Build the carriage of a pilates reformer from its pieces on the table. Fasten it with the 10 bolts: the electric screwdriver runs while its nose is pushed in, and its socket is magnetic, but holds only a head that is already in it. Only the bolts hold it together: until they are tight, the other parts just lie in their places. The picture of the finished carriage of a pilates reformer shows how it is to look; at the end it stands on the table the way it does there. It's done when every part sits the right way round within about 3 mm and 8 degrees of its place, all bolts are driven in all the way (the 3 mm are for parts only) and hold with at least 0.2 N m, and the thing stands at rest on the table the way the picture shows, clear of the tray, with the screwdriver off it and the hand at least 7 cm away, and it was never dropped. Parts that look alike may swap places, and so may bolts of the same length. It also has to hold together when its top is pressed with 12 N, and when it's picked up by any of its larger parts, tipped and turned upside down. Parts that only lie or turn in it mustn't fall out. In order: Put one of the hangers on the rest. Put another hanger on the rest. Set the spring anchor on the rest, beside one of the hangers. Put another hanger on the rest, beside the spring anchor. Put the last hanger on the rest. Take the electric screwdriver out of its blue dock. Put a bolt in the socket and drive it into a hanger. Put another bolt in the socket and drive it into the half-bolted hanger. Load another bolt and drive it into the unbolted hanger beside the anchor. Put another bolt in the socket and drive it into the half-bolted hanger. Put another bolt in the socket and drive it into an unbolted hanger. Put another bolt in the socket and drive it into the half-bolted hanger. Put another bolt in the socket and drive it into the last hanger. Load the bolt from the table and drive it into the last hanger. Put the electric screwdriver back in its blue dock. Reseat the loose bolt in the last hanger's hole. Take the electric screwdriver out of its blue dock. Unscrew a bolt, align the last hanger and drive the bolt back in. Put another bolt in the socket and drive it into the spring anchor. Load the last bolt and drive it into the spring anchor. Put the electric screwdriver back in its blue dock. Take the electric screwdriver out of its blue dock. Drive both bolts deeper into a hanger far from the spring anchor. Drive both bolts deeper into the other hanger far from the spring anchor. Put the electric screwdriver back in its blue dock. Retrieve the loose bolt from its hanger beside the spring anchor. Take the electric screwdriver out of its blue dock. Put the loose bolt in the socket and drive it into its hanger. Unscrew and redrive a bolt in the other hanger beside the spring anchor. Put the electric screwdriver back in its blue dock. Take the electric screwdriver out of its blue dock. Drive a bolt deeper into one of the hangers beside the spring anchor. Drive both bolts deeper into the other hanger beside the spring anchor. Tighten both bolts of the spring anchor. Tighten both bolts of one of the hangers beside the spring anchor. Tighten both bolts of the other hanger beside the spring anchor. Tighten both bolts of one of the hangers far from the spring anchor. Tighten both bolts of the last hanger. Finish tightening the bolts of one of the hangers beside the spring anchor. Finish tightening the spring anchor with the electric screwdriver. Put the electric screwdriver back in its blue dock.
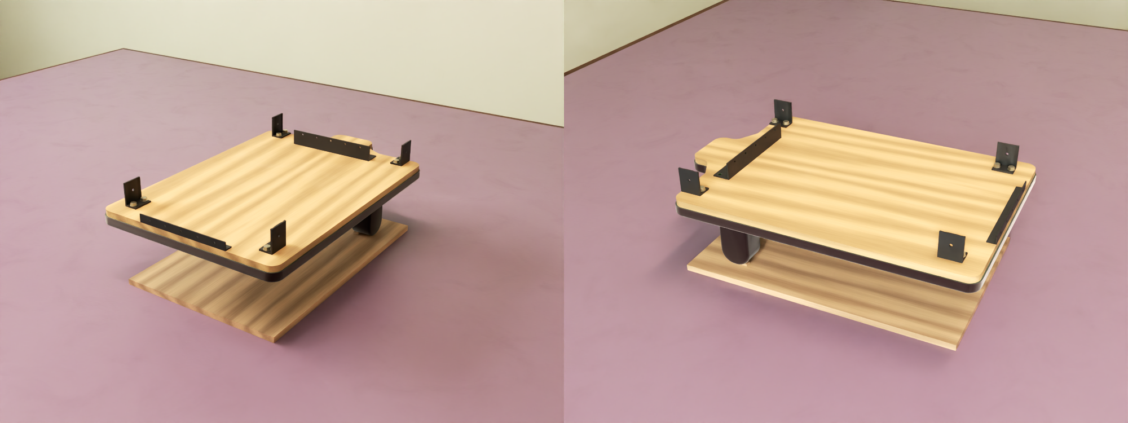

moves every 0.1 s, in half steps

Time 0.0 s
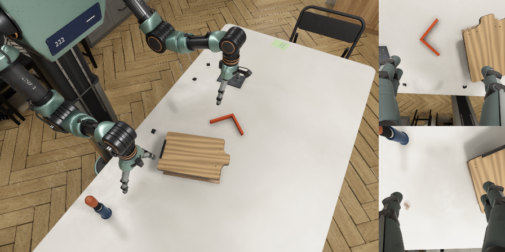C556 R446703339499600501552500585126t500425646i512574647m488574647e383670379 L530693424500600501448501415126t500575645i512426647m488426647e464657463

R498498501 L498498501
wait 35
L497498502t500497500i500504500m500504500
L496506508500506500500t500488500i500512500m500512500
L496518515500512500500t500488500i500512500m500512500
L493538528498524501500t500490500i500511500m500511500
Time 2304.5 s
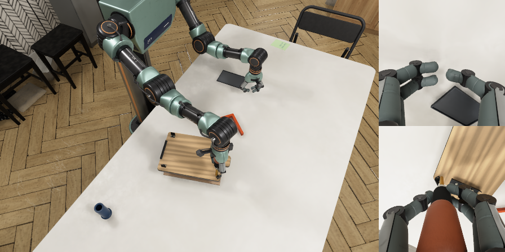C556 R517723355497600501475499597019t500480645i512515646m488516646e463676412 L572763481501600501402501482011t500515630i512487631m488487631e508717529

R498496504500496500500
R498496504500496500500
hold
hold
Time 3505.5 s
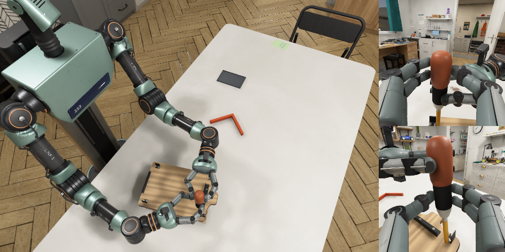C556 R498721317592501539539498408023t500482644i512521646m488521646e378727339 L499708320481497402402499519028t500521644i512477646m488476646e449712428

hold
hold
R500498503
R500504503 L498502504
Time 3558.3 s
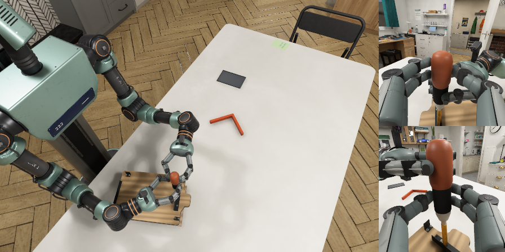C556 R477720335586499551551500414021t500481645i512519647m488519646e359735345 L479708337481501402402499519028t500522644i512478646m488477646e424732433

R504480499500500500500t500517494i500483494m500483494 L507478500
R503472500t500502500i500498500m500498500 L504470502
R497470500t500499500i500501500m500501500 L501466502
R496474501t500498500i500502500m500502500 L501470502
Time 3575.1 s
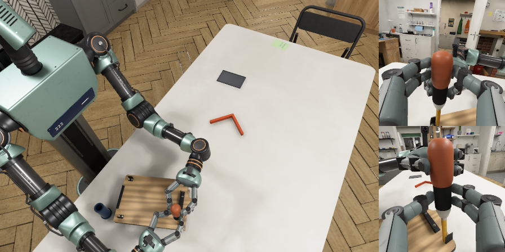C556 R478722307566502575575500434023t500481643i512521646m488521645e376717311 L481710309465500406407497535027t500522645i512478646m488478646e438715412

R500508503 Lt500469485
Lt500468484
Ri500475489 L500506503i500524490
Lm500523491
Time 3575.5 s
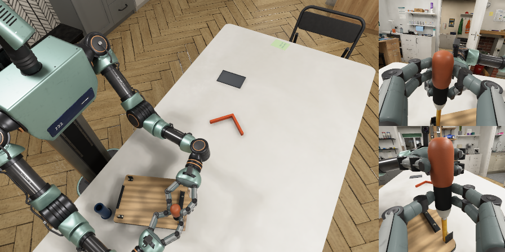C556 R478722307566502575575500434023t500482643i512521646m488521646e376717311 L481710309465499406406497535027t500523645i512479645m488479645e438715412

hold
Lm500523492
Lt500467483i500523491
R501500502 L500500503m500522492
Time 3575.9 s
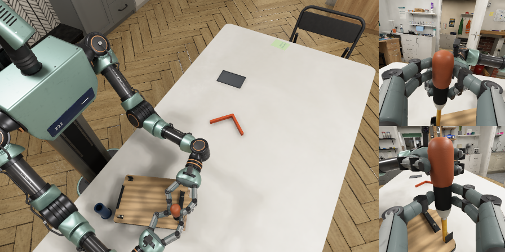C556 R478722307566502575575500434023t500482643i512521646m488521646e376717311 L481710309465500406406497535028t500524645i512479645m488479645e438715412

R501494502 L500496503
R500492503 L498494504
R500492503 L497494502
hold
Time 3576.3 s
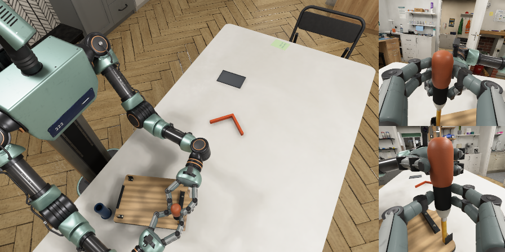C556 R478721307566503575575501434023t500481643i512521645m488521645e376717311 L481709309465500406406496535027t500523645i512478646m488478646e438715412

Ri500476490 Li500524490m500524491
Rt500527487
hold
hold
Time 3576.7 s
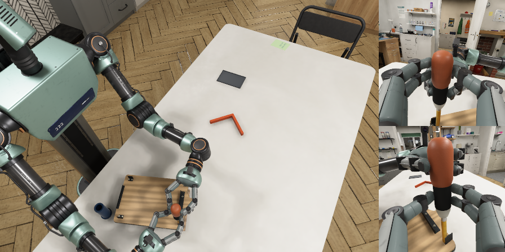C556 R478721307566503575575501434023t500481643i512521645m488521645e376717311 L481709309465500406407496535027t500522645i512478646m488478646e438715412

R500496503500498500500t500519492i500483494m500483494
R500496503500492500500t500506498i500495499m500495499 L497498502500494500500
R500496503500488500500t500499500i500501500m500501500 L495496504500488500500
Rt500498500i500502500m500502500 L495496504500490500500
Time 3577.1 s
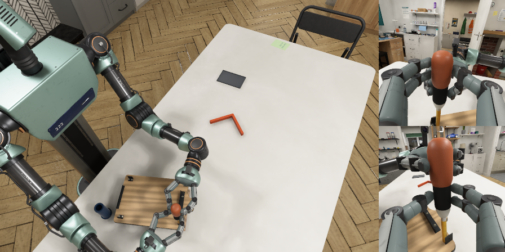C556 R478721306562502578578501438026t500479644i512522646m488522645e378715310 L481709309470500405405496530027t500522644i512478646m488478646e435717412

R498494504500496500500t500497500i500503500m500503500 Li500525490
Rt500496500i500504500m500504500 L498494501
Rt500493501i500507501m500507501
R498496504t500494501i500505500m500505501
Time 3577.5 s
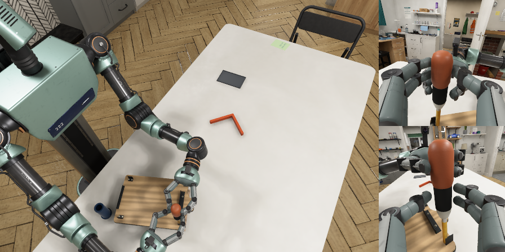C556 R478721307562502579579501438037t500473644i512527646m488527646e379714309 L481709309470500405405496530027t500522644i512478646m488477646e434718412

Rt500495501i500504500 L497492502
R497494502t500497501
R498494501m500501500 L497490502
R500492503 L497488502
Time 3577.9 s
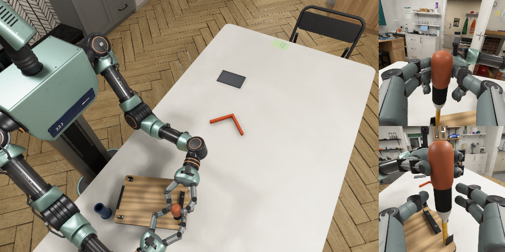C556 R478720307562502579579501438043t500470645i512530646m488529646e379714309 L481708309470500405405496530027t500522644i512478646m488477646e434718412

R498492504t500499500 L498488501
R496492505500504500500 L500492503500504500500
R497494502500508500500 L500492503500508500500
R497492502500508500500 L500490503500508500500
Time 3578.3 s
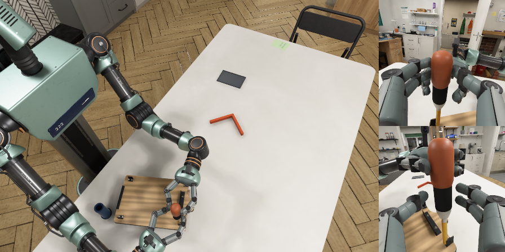C556 R478719307564503577577501436044t500469645i512530646m488530646e378716310 L481707309467500406406496533027t500522644i512478646m488477646e436716412

R497490502500508500500 L500490503500508500500
hold
hold
hold
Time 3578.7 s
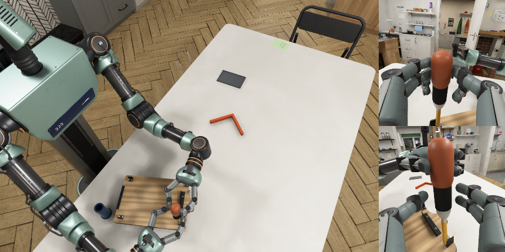C556 R478718307566503575575501434044t500469645i512530646m488530646e375717311 L481706309464500407407496536027t500522644i512478646m488477646e438714411

hold
hold
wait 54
R501498502 L501498502
R508498501 L506498501
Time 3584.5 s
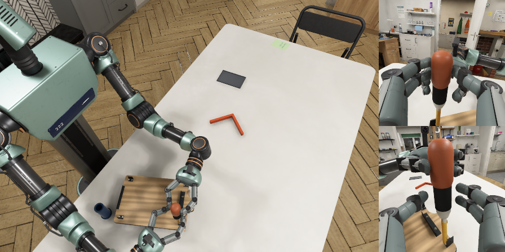C556 R478718307566502575575501434044t500469645i512530646m488530646e376717311 L481706309464500407407496536027t500522644i512478646m488477646e438714411

R514500499499500498500 L513498500
R517502500 L518500501
R514502502 L517502503
R507500502 L507500502
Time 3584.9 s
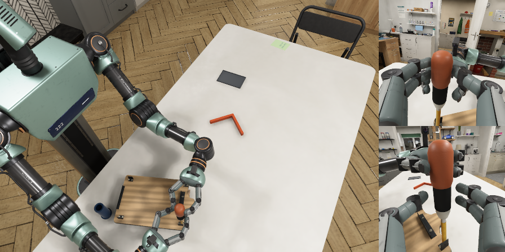C556 R482719306566502575575501434044t500469645i512530646m488530646e379715310 L484707309464500407407496536027t500522644i512478646m488477646e441712411

R498500501 L498498501
R496500501 L496498501
R497504502 L497500502
R500504503 L497502502
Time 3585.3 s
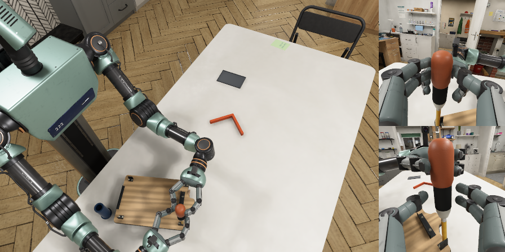C556 R482720306566502575575500434044t500469645i512530646m488530646e379714310 L484708308464500407407496536027t500522644i512478646m488477646e442712411

R500504503t500505500i500496500m500495500 L498504504
hold
R497500502t500505500i500496500 L497500502
Rt500505500i500496500m500495500
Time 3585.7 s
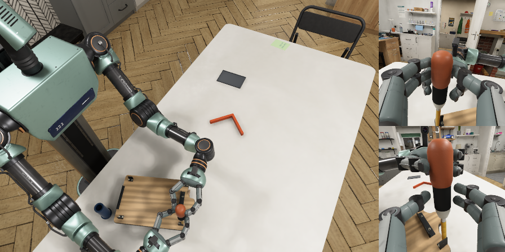C556 R482721306566502575575500434036t500473645i512527646m488525646e380714310 L484709309464500407407496536027t500522644i512478646m488477646e441712411

Rt500505500i500496500m500496500
Rt500505500i500496500m500495500 L500496503m500526490
Rt500505500i500496500m500495500
Rt500505500i500496500m500501500
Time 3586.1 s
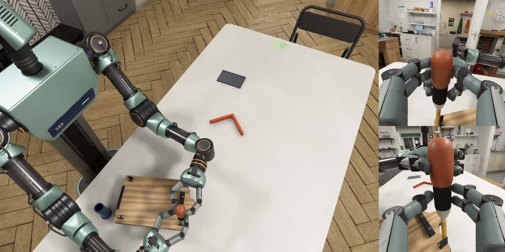C556 R482721306566502575575500434027t500478646i512523646m488522647e380714310 L484709308464500407407496536027t500522644i512478646m488477646e442712411

R498496504t500506498i500496499m500495498
Rt500518492i500487495m500485494
Rt500529485i500477491m500475490
Rt500531483i500474490m500473489
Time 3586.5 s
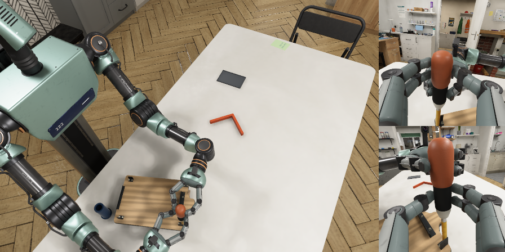C556 R482721306566502575575500434023t500481645i512522646m488521646e380714310 L484709308464500407407496536027t500522644i512478646m488477646e442712411

Rt500531483i500474490m500473489
Rm500473489
hold
hold
